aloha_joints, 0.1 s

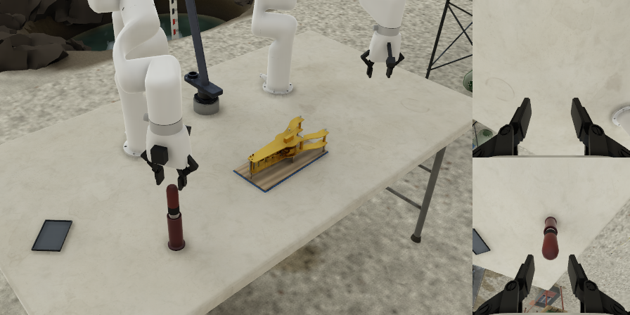R joints -1 2 -21 112 1 66 -142, 511 -506 242, 0 0 -100, 87 50 0, 51. L joints 55 -29 -66 133 -30 62 -34, 442 452 191, 0 0 -100, -64 -77 0, 60. Camera 1324 -1012 1020, -60 53 -60, 65 76 2
[0.956, -0.507, -1.156, 2.328, -0.523, 1.091, -0.589, 0.68, -0.017, 0.039, -0.360, 1.959, 0.011, 1.146, -2.471, 0.58]

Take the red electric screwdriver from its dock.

[0.957, -0.507, -1.156, 2.328, -0.523, 1.091, -0.589, 0.68, -0.018, 0.047, -0.357, 2.014, 0.014, 1.083, -2.472, 0.58]
